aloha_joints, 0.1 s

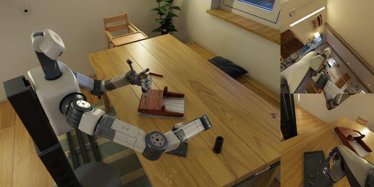R joints 59 50 -68 57 114 -91 -86, 515 -355 50, -27 1 -96, -4 100 3, 0, tips 18 41 105, 20 54 107, 6 45 63, -10 43 56, -22 42 51. L joints 42 3 -48 98 122 -36 19, 395 -201 414, -71 -66 25, -71 65 -27, 0, tips 68 -94 80, 22 -49 87, 5 -45 83, -11 -42 79, -29 -46 75. Torso joints 681. Base. Camera -34 -925 1037, 39 67 -63, 83 -55 -7
[0.727, 0.057, -0.840, 1.705, 2.125, -0.631, 0.331, 0.00, 0.068, -0.094, 0.080, 0.022, -0.049, 0.087, 0.005, -0.045, 0.083, -0.011, -0.042, 0.079, -0.029, -0.046, 0.075, 1.025, 0.867, -1.183, 1.001, 1.986, -1.584, -1.503, 0.00, 0.018, 0.041, 0.105, 0.020, 0.054, 0.107, 0.006, 0.045, 0.063, -0.010, 0.043, 0.056, -0.022, 0.042, 0.051, 0.681, 0.000, 0.000, 0.000]

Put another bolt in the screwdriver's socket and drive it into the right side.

[0.730, 0.059, -0.842, 1.707, 2.123, -0.631, 0.332, 0.00, 0.065, -0.095, 0.080, 0.022, -0.048, 0.083, 0.005, -0.044, 0.078, -0.011, -0.042, 0.076, -0.029, -0.045, 0.074, 1.009, 0.925, -1.175, 1.105, 2.052, -1.518, -1.305, 0.01, 0.020, 0.053, 0.097, 0.021, 0.042, 0.100, 0.006, 0.045, 0.062, -0.010, 0.043, 0.055, -0.022, 0.042, 0.050, 0.681, 0.000, 0.000, 0.000]
